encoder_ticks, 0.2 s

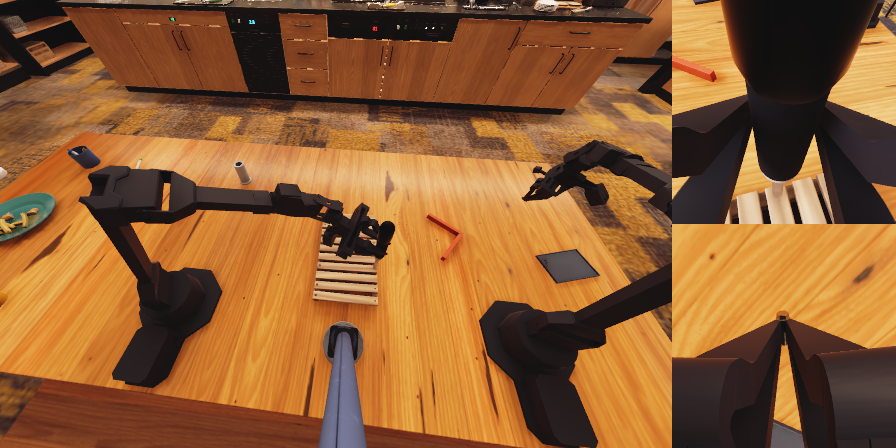R joints -15 9 98 9 68 113, 466 -550 124, 13 12 -98, 74 -67 1, 2. L joints 63 19 99 83 37 77, 207 -81 168, -22 -87 -43, -97 25 -1, 29. Camera -87 8 659, 58 6 -81, 11 -99 0
1873,2155,3162,2153,2818,3338,2,2763,2259,3171,2991,2466,2925,29

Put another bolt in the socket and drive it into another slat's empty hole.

1934,2163,3158,2170,2801,3338,0,2763,2259,3171,2991,2466,2925,25
